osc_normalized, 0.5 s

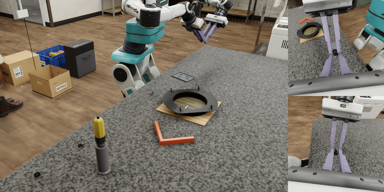R 400 -17 960, 30 61 -73, 90 -43 0, 17. L 410 6 941, -31 -64 -70, -91 42 1, 21. Base. Camera 679 -1491 1400, -35 80 -49, 92 40 0

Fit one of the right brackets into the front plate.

[0.000, 0.000, 0.000, 0.000, 0.000, 0.000, 0.78, 0.000, 0.010, 0.003, 0.000, 0.000, 0.000, 0.44, 0.000, 0.000, 0.000]
